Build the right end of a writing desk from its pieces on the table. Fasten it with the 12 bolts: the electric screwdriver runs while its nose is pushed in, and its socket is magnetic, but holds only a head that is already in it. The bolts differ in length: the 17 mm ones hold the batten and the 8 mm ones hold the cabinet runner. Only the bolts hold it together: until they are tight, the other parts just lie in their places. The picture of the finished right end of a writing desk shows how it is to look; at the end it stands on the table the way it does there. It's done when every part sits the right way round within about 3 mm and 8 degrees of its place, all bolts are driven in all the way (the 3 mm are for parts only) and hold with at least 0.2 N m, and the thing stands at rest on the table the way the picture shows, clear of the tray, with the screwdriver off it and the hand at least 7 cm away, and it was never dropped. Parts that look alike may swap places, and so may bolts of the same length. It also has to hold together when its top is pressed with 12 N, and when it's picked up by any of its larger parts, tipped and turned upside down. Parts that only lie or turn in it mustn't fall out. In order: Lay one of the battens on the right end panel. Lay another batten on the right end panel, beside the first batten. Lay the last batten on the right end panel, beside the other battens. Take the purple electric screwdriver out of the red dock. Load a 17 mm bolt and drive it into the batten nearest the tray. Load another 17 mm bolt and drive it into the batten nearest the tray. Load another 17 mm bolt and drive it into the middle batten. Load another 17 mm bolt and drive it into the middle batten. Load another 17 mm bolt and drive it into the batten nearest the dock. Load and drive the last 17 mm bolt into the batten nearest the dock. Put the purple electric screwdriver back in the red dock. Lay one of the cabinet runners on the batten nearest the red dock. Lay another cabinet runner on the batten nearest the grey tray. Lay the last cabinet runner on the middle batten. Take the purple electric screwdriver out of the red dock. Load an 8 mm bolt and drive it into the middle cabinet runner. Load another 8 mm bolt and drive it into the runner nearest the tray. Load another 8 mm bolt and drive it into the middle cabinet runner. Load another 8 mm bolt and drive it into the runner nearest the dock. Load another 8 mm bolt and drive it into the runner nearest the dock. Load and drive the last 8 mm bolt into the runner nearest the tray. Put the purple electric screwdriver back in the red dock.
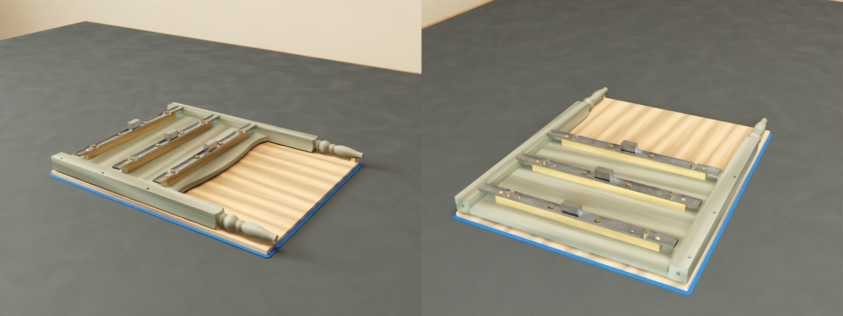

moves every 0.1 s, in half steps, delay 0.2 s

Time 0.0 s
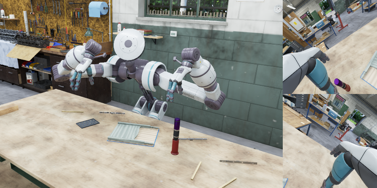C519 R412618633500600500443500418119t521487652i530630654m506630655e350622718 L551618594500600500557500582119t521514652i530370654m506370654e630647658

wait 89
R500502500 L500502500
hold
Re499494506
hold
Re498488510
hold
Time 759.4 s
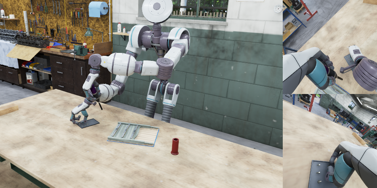C519 R389708678499600500403499478003t524541633i527575635m509555593e450673794 L425645656534589530565455562023t522470653i535427654m511425654e539594655

R505500502
R508500501e490496507
R508500501
R508500501
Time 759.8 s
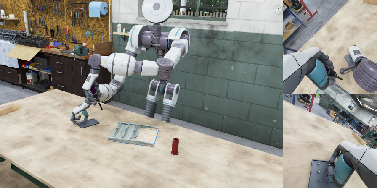C519 R391708679499600500403499478003t524541633i526575636m509555593e447672795 L425645656534589530565455562023t522470653i535427654m511425654e539594655

R508500501
R508502501
R505502502
R507502503
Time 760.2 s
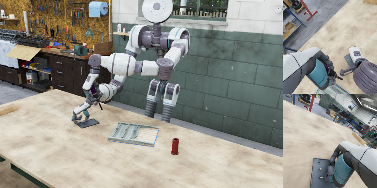C519 R392709679499600500403499478004t524541633i526575636m509555593e447673796 L425645656534589530565455562023t522470653i535427654m511425654e539594655

R508500501
R508502501 Lm497522487
R508502501
R508502501 Li494520491
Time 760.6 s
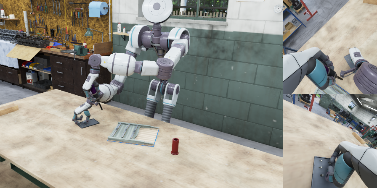C519 R394709679499600500403499478004t524541633i526575636m509555593e448673796 L425645656534589530565455562023t523470653i535427654m511425654e539594655

R508502501 Lm494521488
R508502501 Lm494520489
R510500502 Li496520492m495521488
hold
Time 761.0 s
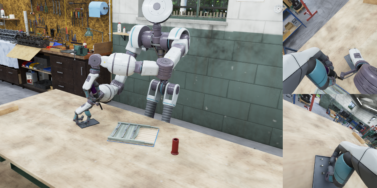C519 R395709679499600500403499478003t524541633i526575636m509555593e448673797 L425645656534589530565455562024t523470653i533427654m510425654e539594655

Ri500499499
hold
hold
R500500500
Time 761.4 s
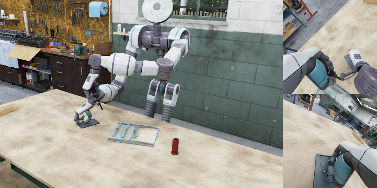C519 R396709680499600500403499478003t524541633i527575635m509555593e449674797 L425645656534589530565455562023t523470653i535427654m510425654e539594655

R500496500
R499488502
R499484502
Lt504465489
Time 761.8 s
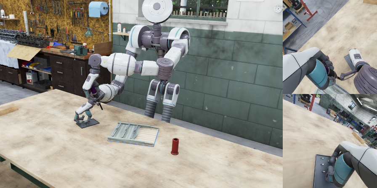C519 R396708680499600500403499478003t524541633i527574635m509555593e449674797 L425645656534589530565455562023t523470653i535427654m510425654e539594655

hold
hold
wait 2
R502498501
hold
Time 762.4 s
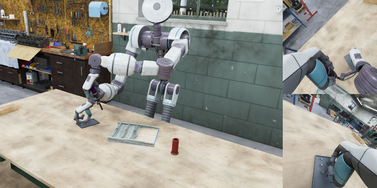C519 R396707680499600500403499478003t524541633i527574635m509555593e449674797 L425645656534589530565455562023t523470653i535427654m510425654e539594655

Li496519492
hold
Lt503465489
R500500500 Li495519492
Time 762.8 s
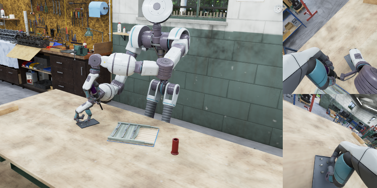C519 R396707680499600500403499478003t524541633i527574635m509555593e449674797 L425645656534589530565455562023t523470653i535427654m510425654e539594655

hold
hold
hold
hold
hold
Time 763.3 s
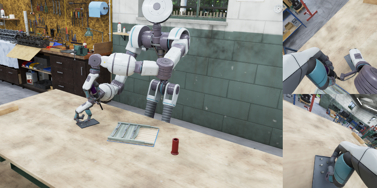C519 R396707680499600500403499478003t524541633i527574635m509555593e449674797 L425645656534589530565455562024t522470653i534427654m510425654e539594655

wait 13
Lt503465489
hold
hold
hold
hold
Li496519492
hold
hold
hold
hold
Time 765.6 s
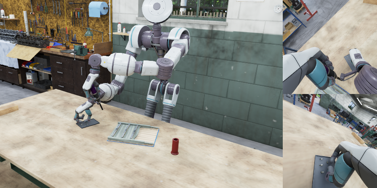C519 R396707680499600500403499478003t524541633i527574635m509555593e449674797 L425645656534589530565455562024t522470653i534427654m510425654e539594655

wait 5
Li497518493
hold
Lm497522488
hold
hold
Lm503519489
hold
Li497519492
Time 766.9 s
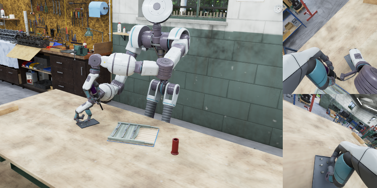C519 R396707680499600500403499478003t524541633i527574635m509555593e449674797 L425645656534589530565455562022t522470653i534427654m503428653e539594655

Lt502465489
Li495518493
hold
hold
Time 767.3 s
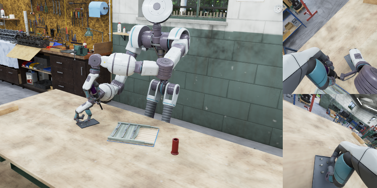C519 R396707680499600500403499478003t524541633i527574635m509555593e449674797 L425645656534589530565455562023t522470653i536428654m510425654e539594655

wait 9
Lt504465489
hold
hold
hold
hold
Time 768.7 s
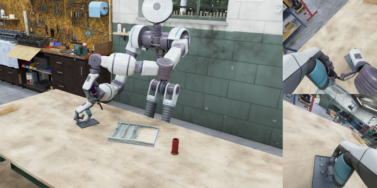C519 R396707680499600500403499478003t524541633i527574635m509555593e449674797 L425645656534589530565455562023t521470653i534427654m510425654e539594655

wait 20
L508498497
L517498492
L534500483e533496486
L550500472t505465489
L567502464
Rt500501500 L577504460
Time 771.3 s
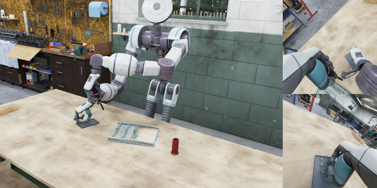C519 R396707680499600500403499478003t524541633i527574635m509555593e449674797 L428645654534589530565455562023t521470653i534427654m510425654e542594654

R501498503500504500500 L583504456
R499498508500510500500t501506498i501495498m500500498 L584504455t503465489e581498482
R498496514500520500500t501511495i502490495m500499496 L578504458
R495496522500530500500t502515493i503486493e504500491 L568502465
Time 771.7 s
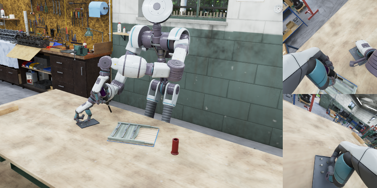C519 R396707680499600500402499480002t524542633i527574635m509555593e449674797 L446646645533590529565455562023t522470653i534427655m510426654e562595649

R494496524500536500500t499497502i499503503m500499500e488494492 L551500475501500498500
R493496525500536500500m500500503 L532500484
R495496522501528498500m500501504e501496487 L515500491
R498498514503520499500t500497501
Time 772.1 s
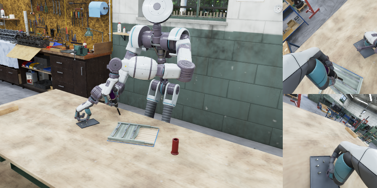C519 R395706685500600499400500501000t525548631i528568633m509554590e449674795 L460647638534589530565455562023t522470653i534427655m510425654e573595648

R497498507502512501500
L500498500
R499500502
hold
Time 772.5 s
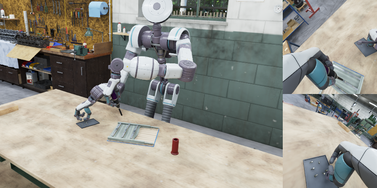C519 R394706687500600499401500514000t524544633i527573636m509555593e450673794 L461647638534589530565455562023t522470653i534427655m510425654e574595648

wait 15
Li496518493
hold
hold
hold
hold
hold
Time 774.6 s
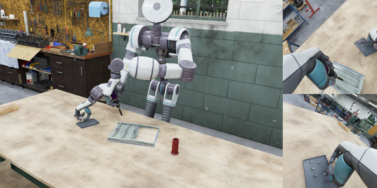C519 R394706687500600500401500514000t524544633i527573636m509555593e450673794 L461647638534589530564455562023t522470653i535427655m510425654e574595648

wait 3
Lm497520489
hold
hold
Lt502465488m500519490
hold
hold
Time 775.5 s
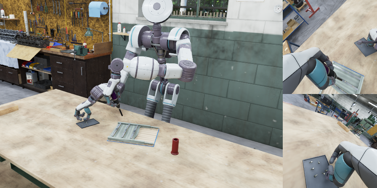C519 R394706687500600500401500514000t524544633i527573636m509555593e450673794 L461647638534589530564455562023t522470653i534427655m506426653e574595648

R501500498500502500500t500498500i500502499
R499500493500510500500
R498500484500520500500
R500502476500530500500
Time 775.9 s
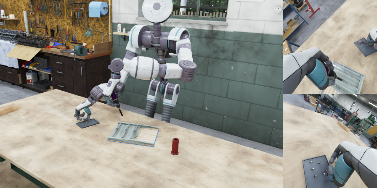C519 R394706687500600500401500516001t524543633i527574635m509555593e451673792 L461647638534589530564455562023t522470653i534427655m507426653e574595648

R499504473502536501500
R498504471502538501500
R498502471502538501500
R500502471500536500500 Lt502466488
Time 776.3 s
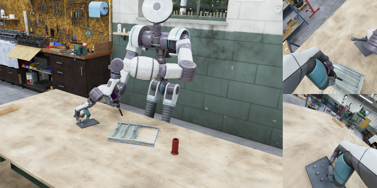C519 R394706682500600500407500537003t524542633i527575635m509555593e455670779 L461647638534589530564455562023t522470653i534427655m507426653e574595648

R498504475500532500500
R498508484502522501500
R500510491501512503500 Lt501466489i497519492m501518491
R499510497
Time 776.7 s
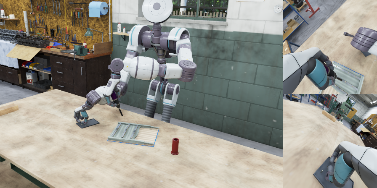C519 R394707676501600500419501559003t524542633i527575635m509555593e458665766 L461647638534589530565455562023t521470653i534427655m507426653e574595648

R500506500
Li495516493m498520490
Lt504465489
hold
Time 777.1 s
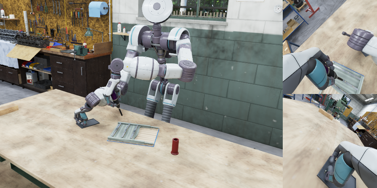C519 R393709676500600500421500562003t524542633i527575635m509555593e458664765 L461647638534589530565455562023t520470653i536429654m510425654e574595648

hold
Li496517493
R502500501 Lm500519490
R503502499
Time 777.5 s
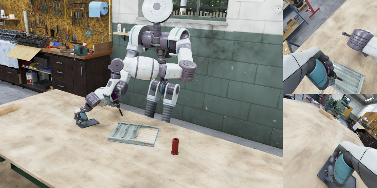C519 R393709676499600500421499562003t524542633i527575635m509555593e458664765 L461647638534589530564455562023t520470653i535428654m508426654e574595648

hold
R500502500t500501500
R500502500t500505500i500497500
Ri500496501 Lt505465489m498520490
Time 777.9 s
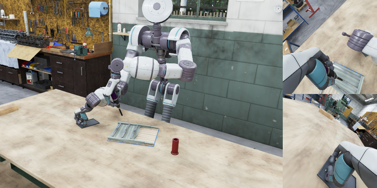C519 R394710676499600500421499562002t524542633i527575635m509555593e459664765 L461647638534589530565455562023t520470653i535428654m509425654e574595648

hold
Rt500503500i500496501
Rt500503500i501496500
Ri501495500 Lm499519490
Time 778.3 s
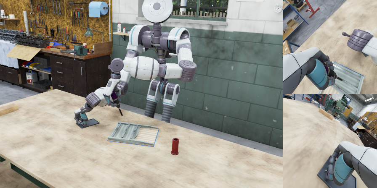C519 R394709676499600500421499562000t524547633i527571635m509555593e458664765 L461647638534589530565455562023t521470653i535428654m508426654e574595648

Rt500503500
Rt500500499i499500500
Rt500503499i500498499m500500498
Rt501505498i501496498m500499496
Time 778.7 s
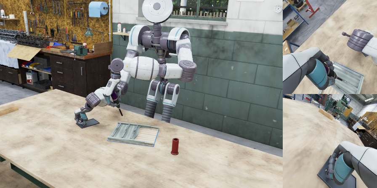C519 R394710676499600500421499562000t524549633i528567635m509555593e459664765 L461647638534589530564455562023t521470653i535428654m507426653e574595648

Li495518493
Rm500500496
Rt500501499i500498499m500500496
Rm500500496 Li497519492
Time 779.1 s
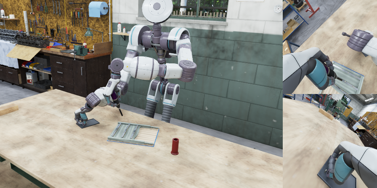C519 R394710676499600500421499562000t524551633i528566635m509554589e459664765 L461647638534589530565455562023t521470653i534427654m507426653e574595648

Rm500500496e552504477
hold
R504498500m500500499
R499494502m500500501e486500507
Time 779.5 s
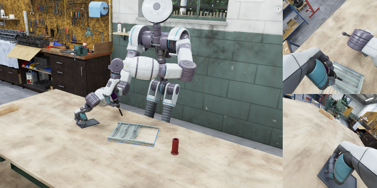C519 R394710676500600500421500562000t524550632i528566634m509554584e462665764 L461647638534589530564455562023t521470653i535428654m507426653e574595648

R500488500500500500500m500500502
R497488501m500500502e480498506 Lt503465488
R500492500
Rm500500501
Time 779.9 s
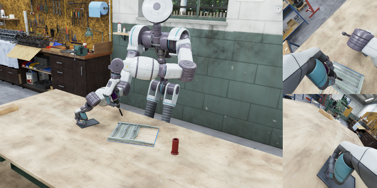C519 R394708676500600500421500562000t524550632i528566635m509554585e463665763 L461647638534589530564455562023t521470653i535428654m507426653e574595648

hold
hold
hold
hold
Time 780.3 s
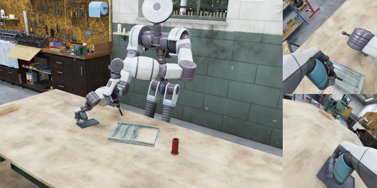C519 R394708676500600500421500562000t524550632i528566635m509554586e462665764 L461647638534589530564455562023t521470653i535428654m507426653e574595648

Lm500518491
hold
R500496500
R503490499500498500500 Li495519492
R507484499504494502500
R512480499509488504500
R517480497512480508500
